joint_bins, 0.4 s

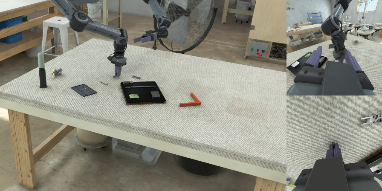R joints 52 -9 -97 59 -72 -31 45, 349 95 785, -2 -3 -100, 93 36 -3, 6. L joints 24 66 -54 90 -42 61 2, 382 242 1006, -2 -100 -10, -96 5 -29, 78. Torso joints 523. Base. Camera 1984 -1145 1663, -66 60 -45, 65 76 6

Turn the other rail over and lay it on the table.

126 129 127 126 134 129 123 1 128 128 128 128 128 128 128 211 128 128 128 128
